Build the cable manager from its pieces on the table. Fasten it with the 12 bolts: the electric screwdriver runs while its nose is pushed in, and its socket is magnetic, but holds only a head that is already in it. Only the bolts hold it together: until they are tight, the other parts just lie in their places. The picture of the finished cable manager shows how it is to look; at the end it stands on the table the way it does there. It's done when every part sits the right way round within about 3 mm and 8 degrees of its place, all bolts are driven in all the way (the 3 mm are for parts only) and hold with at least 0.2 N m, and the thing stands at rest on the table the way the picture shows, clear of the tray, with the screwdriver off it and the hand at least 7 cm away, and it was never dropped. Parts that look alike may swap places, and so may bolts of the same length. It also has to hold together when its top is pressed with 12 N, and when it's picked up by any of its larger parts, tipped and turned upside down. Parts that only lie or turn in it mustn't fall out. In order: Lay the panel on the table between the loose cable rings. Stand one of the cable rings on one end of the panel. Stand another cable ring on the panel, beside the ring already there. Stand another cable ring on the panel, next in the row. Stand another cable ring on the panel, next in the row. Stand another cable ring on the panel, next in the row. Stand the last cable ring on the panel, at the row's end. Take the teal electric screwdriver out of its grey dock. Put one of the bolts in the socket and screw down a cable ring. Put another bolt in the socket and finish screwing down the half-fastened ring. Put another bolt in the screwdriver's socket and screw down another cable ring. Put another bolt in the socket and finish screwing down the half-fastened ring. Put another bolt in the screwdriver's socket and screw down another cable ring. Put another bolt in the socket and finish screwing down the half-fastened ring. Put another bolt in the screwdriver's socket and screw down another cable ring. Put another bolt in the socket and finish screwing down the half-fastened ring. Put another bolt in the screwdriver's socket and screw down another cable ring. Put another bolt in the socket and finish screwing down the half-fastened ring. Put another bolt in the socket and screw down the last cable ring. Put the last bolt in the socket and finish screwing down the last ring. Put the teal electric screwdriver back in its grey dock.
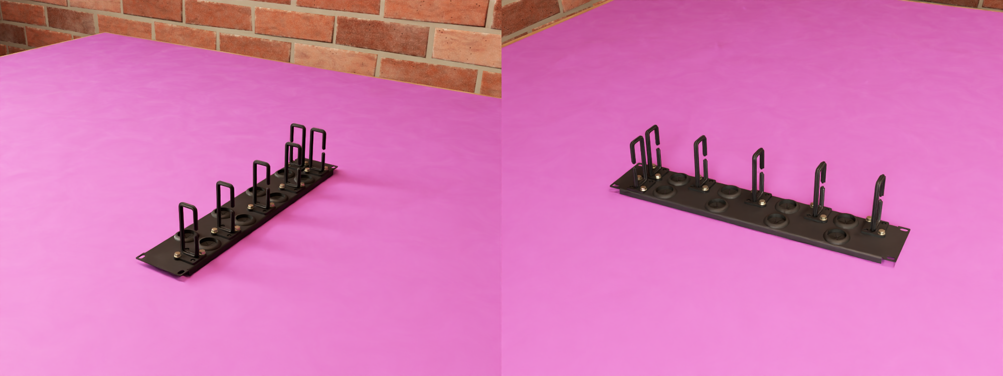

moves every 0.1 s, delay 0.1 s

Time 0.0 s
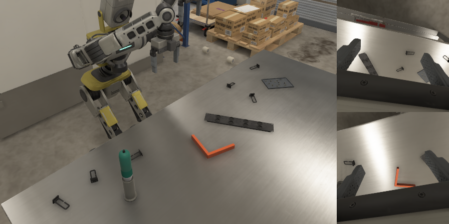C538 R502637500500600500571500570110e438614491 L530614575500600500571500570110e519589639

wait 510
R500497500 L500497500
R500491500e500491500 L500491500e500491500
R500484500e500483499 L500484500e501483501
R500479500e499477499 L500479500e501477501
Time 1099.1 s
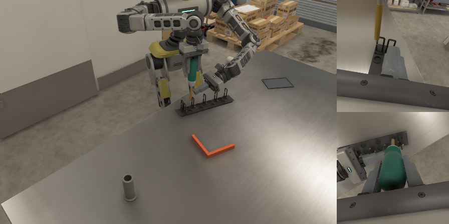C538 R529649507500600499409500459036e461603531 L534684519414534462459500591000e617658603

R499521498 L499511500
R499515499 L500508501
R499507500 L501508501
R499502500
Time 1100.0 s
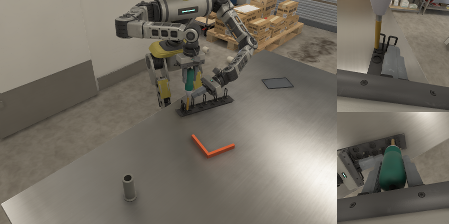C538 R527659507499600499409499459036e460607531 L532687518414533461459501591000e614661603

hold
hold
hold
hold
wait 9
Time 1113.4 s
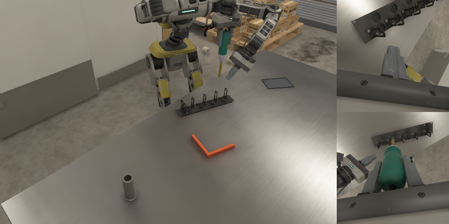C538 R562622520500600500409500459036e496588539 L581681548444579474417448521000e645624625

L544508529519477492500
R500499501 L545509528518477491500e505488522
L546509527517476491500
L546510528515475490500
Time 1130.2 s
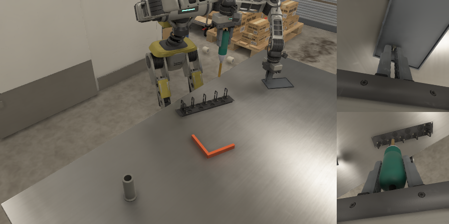C538 R562622520500600500409500459036e495588538 L643705578500600500527500404008e649622644

hold
hold
hold
hold
L499500500
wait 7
L501500500500500500503
L501501500500500500503
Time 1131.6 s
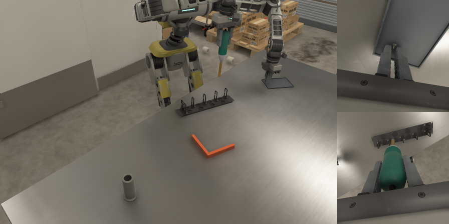C538 R562622520500600500409500459036e495588538 L642705577500600500527500404008e649622644

hold
L501501501500500500497
L501501501500500500495
hold
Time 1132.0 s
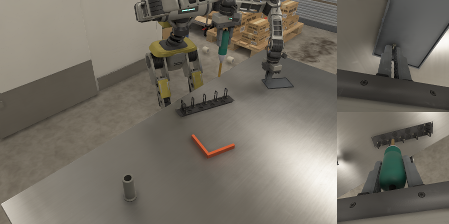C538 R562622520500600500409500459036e495588538 L642705577500600500527500404007e649622644

L501501501499500500495
hold
hold
hold
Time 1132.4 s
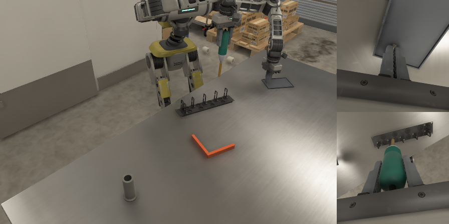C538 R562622520500600500409500459036e495588538 L643705577500600499527499404002e649622644

hold
hold
L500501500
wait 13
L500501500500500500514
L500501500500500500506
hold
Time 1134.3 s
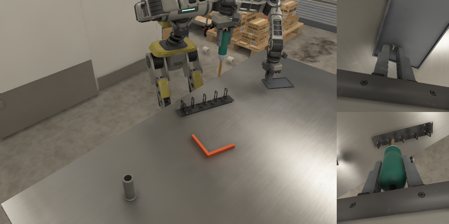C538 R562622520500600500409500459036e495588538 L643705577500600499527499404016e649622644

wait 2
L500500500
L500499500500500500500
hold
L501498500
L502499500
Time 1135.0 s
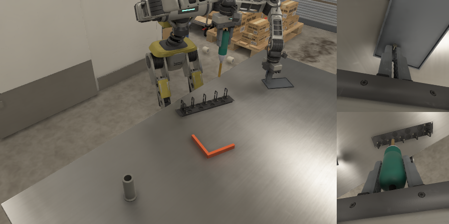C538 R562622520500600500409500459036e495588538 L643705578500600499527500404006e649622644

L502501500
L500502501
hold
hold
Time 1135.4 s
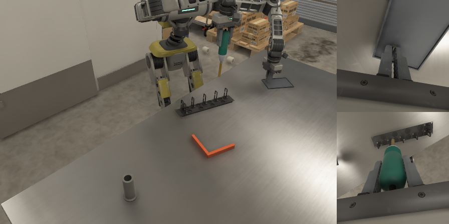C538 R562622520500600500409500459036e495588538 L643705578500600499527499404006e649622644

L500500500500500500494
hold
hold
hold
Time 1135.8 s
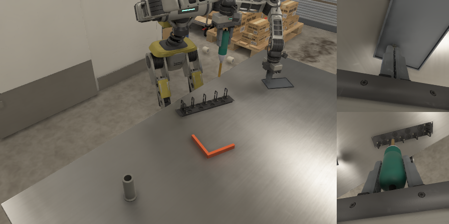C538 R562622520500600500409500459036e495588538 L643705578500600499527499404001e649622645

hold
hold
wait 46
R504501502 L500499500
R517506508 L500495499
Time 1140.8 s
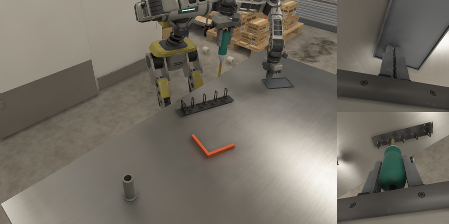C538 R562622520500600500409500459036e495588538 L643705578500600499527499404002e649622645

R524510511 L498490497499502501500
R516506508 L491486493498509504500
L483485488496518507500
R500498500 L475488482493527509500e500496494
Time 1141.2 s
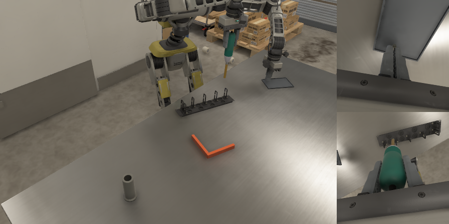C538 R570626523500600500409500459036e502589540 L642701576497600498521499402002e649621645

L471492478489533511500
L470491477487534511500
L469490476485534511500
L469490476483534510500
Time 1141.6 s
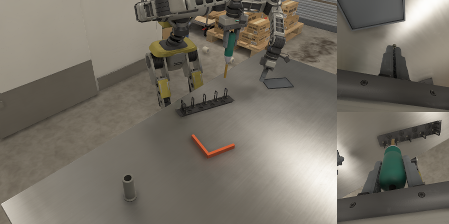C538 R570625523500600500409500459036e502589540 L628696566476596488471481406002e649621642

L470490476481534509500
L469489477480533507500
L468489477478531506500
L468490476476530506500
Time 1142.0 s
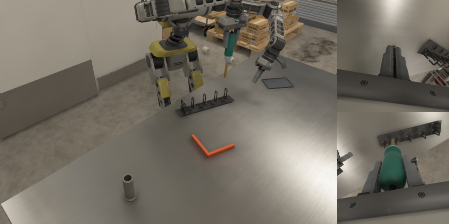C538 R570625523500600500409500459036e502589540 L614691555456587478435452440002e648624637

L468491476474530506500
L468490477473528505500
L469489478471526504500
L470489479470525503500
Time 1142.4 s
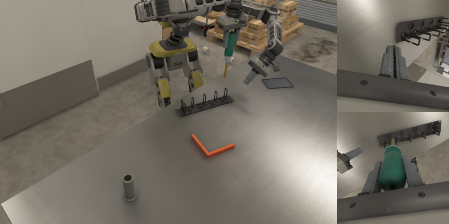C538 R570625523500600500409500459036e502589540 L600687545438572470425434495002e646630632

L470489479468524502500
L469488480467522501500e492518488
L469488481466520501500
L470488479465518501500
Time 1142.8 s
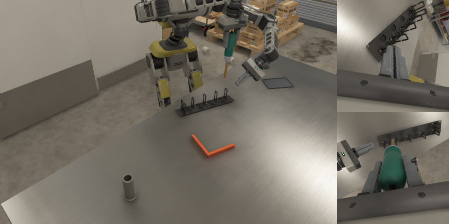C538 R570626523500600500409500459036e502589540 L587682536424554464435443551002e643638626

L471488477464516501500
L472488477464513500500
L475488479467511499500
L481490484474508499500
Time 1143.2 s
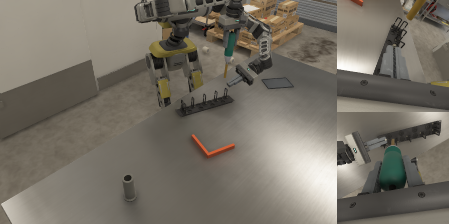C538 R570625523500600499409500459036e502589540 L574676526415532459451480585002e635650620

L487494490483504500500
L494498496492502500500
hold
hold
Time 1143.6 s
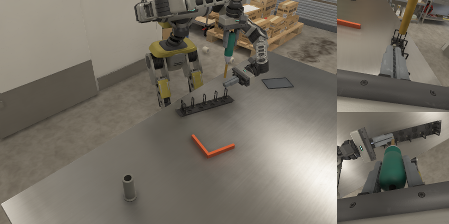C538 R570625523500600500409500459036e502589540 L570674522412524458457500590002e630655616

L500500500500500500500
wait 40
R500500500
R500502499
R500504498
R501507498
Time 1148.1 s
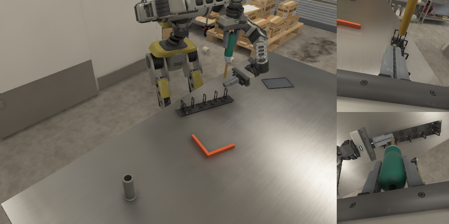C538 R570626523500600500409500459036e502590540 L570674522412524458457500590002e630655616

R501508498
R501508498
R500506499
R500504500 L500499501
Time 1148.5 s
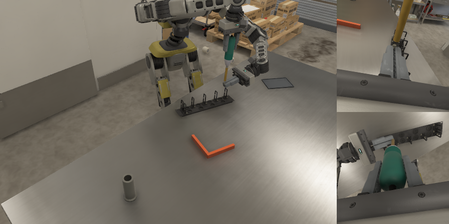C538 R570630522500600500409500459036e502591539 L570674522412524458457500590002e630655616

R500502500
R500502500
R500503500
R499504501
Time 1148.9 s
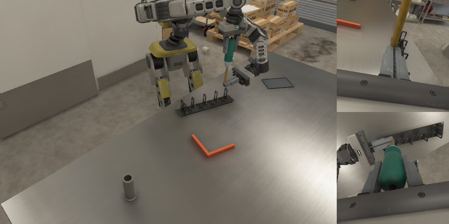C538 R570632522500600499409500459036e502592539 L570674522412524458457500590002e630655616

R499504501
R500505500
R500505500 L500497499499500502500
R500505500500500500500 L500497500498500504500
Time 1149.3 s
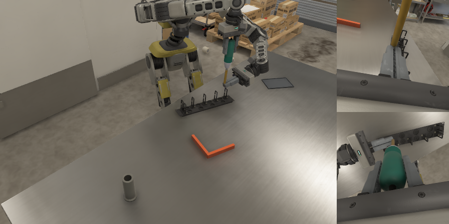C538 R570633522500600499409500459036e501593539 L570675523413525458457500590002e630655616

R500504500 L499497500496500508500
L499497499494500512500
L499496499493500513500
L498496499493500513500
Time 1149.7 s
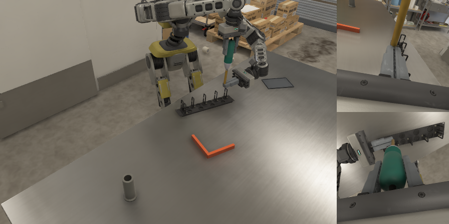C538 R570633522500600499409500459036e501593538 L570675522410514458457500590002e627659617

L498497500495500510500
hold
L499498500499499502500
R500500500 L499498500
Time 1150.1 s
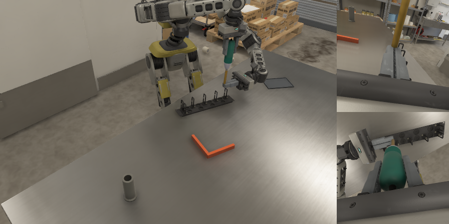C538 R570633522500600500409500459036e501593538 L569674522410500457457500590002e623664617

R500499500
R500498500
hold
hold
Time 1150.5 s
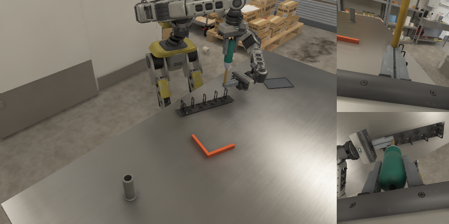C538 R570633522500600500409500459036e501593539 L569674522410499456456500590001e623664617

hold
hold
hold
hold
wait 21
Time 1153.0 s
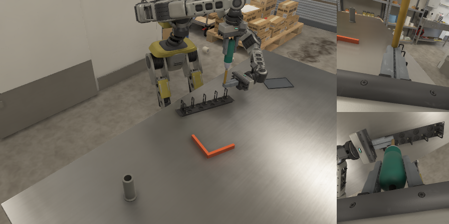C538 R570633522500600500409500459036e501593539 L569674522410499456456500590001e623665617

R500499500
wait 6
L500500500500501501515
hold
L500500500500500500500
hold
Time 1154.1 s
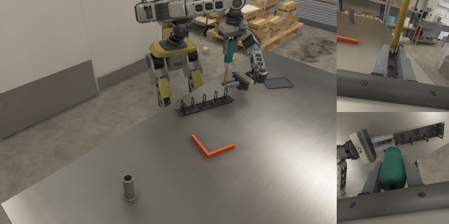C538 R570633522500600499409500459036e501593539 L569674522410498457457500590016e622665617

L500501501500500500506
R500497501
R500494501 L500499500
R498488499 L502499502
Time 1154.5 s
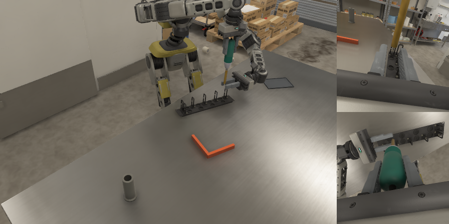C538 R570632522500600500409500459036e501593539 L569674522410498457457500590022e622665617

R494481498 L506500504500500499496
R484479495 L503502505501500497500
R471483491 L493504504502500495494
R461493488 L476505501504501492500
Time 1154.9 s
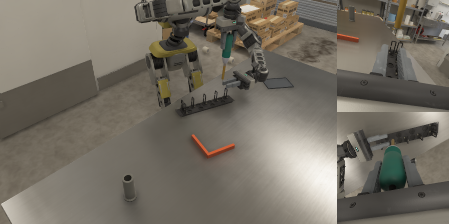C538 R565625521500600499409500459036e499590539 L570674524410501457457500590012e624664619

R457503489 L460507499505501489496
R456510489 L451507498506501487500
R455514487 L449507498506501487494e499483478
R455517486 L452508497505501488500
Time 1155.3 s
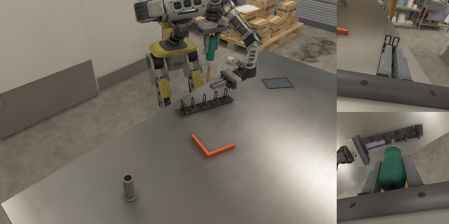C538 R546627515501600499409500459036e481591534 L552677523411520459458500591000e624661615

R455520485 L456511496505501489500
R459524486 L465514495504500493500
R464528487 L476516493502500496500
R472530491 L487517494
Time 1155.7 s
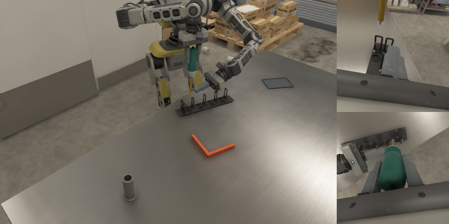C538 R527638509501600499409500459036e462597532 L535683521414534462459499591000e620655604

R479531494 L495515497
R488530498 L499512499
R495528501 L501508499
R499523501 L502508500
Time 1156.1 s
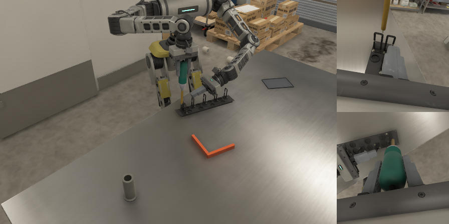C538 R520652507501600499409500459036e453605533 L532687519414533462459500591000e616658602

R501516500 L502508500
R501509500
R501503500500500499500
hold
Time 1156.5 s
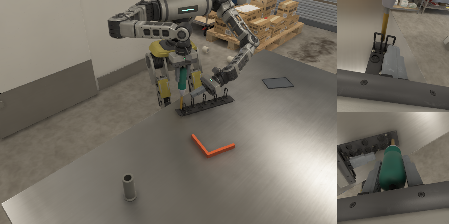C538 R520658507501600499409500459036e452608533 L532687519414533462460500591000e615659602

hold
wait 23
R501500500
R501502500
R502503500
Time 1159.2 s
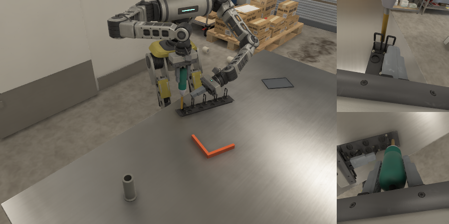C538 R520658507501600499409501459036e452608533 L532687519414533462459500591000e615659602

R503503500
R503503500
R502503500
R501503500
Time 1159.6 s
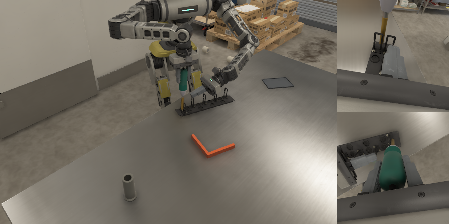C538 R521660508501600499409501459036e452609532 L532687519414533462459500591000e615659602

R500502500
R500501500e500497500
R500501500
R500502499
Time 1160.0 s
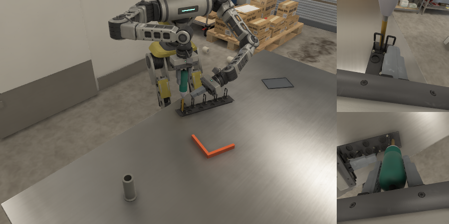C538 R521661508501600499409501459036e452609532 L532687519414533462460500591000e615658602

R500503499
R500502499
R500503499
hold
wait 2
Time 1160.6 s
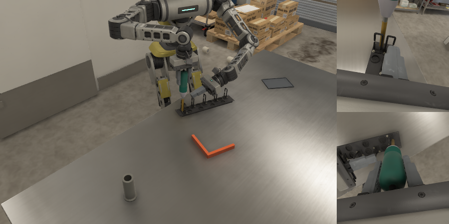C538 R521662508501600500409501459036e452609532 L532687519414533462459500591000e615658602

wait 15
R500501499
R499500499
hold
R498500500
hold
R499500500
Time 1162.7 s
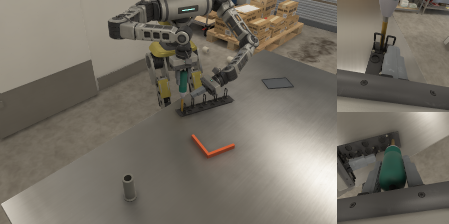C538 R520662508502600499409501459036e452609532 L532687519414533462459500591000e615658602

hold
R500500499501500501500
R501500499
R502501500
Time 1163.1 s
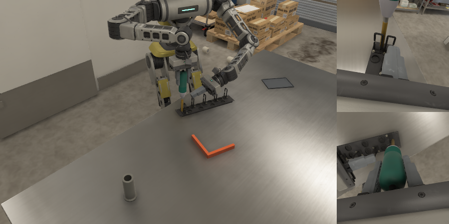C538 R520662508501600500409501459036e452609532 L532688519414533462459500591000e615658602

R501501500
hold
hold
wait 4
R500501500
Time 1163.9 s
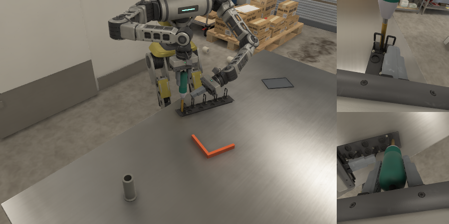C538 R521663508501600500409501459036e452609532 L532688519414533462459500591000e615658602

R500502501
R500503501
R500504501
R500506501
